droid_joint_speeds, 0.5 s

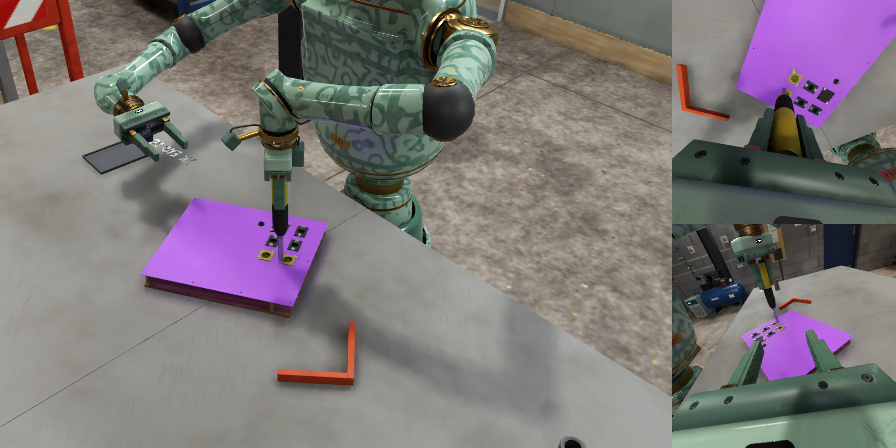R joints 44 49 -45 85 -65 78 -111, 493 -169 176, 0 98 -20, 100 0 0, 60. L joints 108 34 -104 110 123 -96 60, 451 132 195, 0 1 -100, -70 -72 -1, 30. Torso joints 298. Base. Camera 1139 922 972, -57 -53 -63, -71 71 4

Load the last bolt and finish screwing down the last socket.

[0.00, 0.00, 0.00, 0.00, 0.00, 0.00, 0.00, 0.46, 0.00, -0.07, -0.04, -0.02, -0.02, -0.02, 0.06, 0.82, 0.000, 0.000, 0.000, 0.000]
